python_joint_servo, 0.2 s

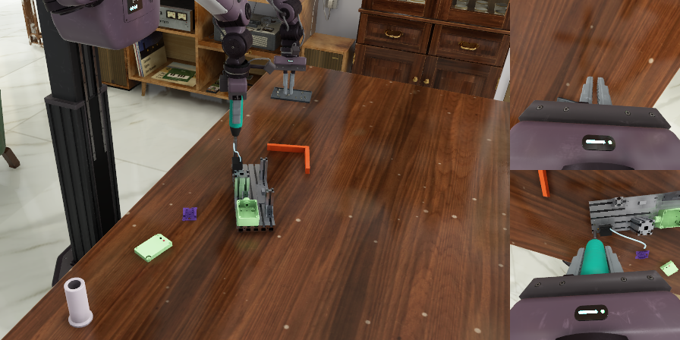R joints 109 6 -124 103 -55 12 -21, 413 4 192, 0 0 -100, 43 -90 0, 36. L joints 85 76 -124 78 -42 23 -150, 423 477 72, 11 -30 -95, -93 -38 1, 8. Torso joints 802. Base. Camera 901 -1229 873, -27 79 -54, 93 35 4
right.servo_j([1.906, 0.101, -2.164, 1.793, -0.952, 0.206, -0.359])
right.gripper.move(0.036)
left.servo_j([1.478, 1.319, -2.171, 1.365, -0.734, 0.401, -2.625])
left.gripper.move(0.008)
torso.move(0.802)
base.move(0.000, 0.000, 0.000)

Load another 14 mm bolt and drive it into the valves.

right.servo_j([1.909, 0.104, -2.163, 1.796, -0.953, 0.207, -0.358])
right.gripper.move(0.026)
left.servo_j([1.481, 1.253, -2.197, 1.243, -0.803, 0.335, -2.671])
left.gripper.move(0.009)
